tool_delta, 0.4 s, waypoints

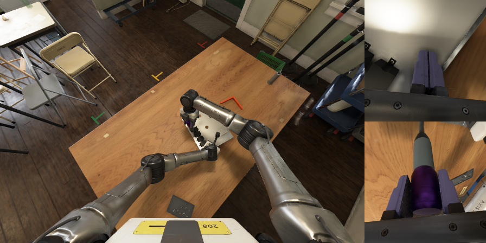R 44 680 255, 4 91 -41, 79 -28 -54, 36. L 211 855 155, 29 87 41, 81 0 -58, 0. Base. Head 0 69. Camera 883, 0 93 36, 100 0 0

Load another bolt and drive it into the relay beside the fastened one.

R500500502501499500465 L499501500500500500505
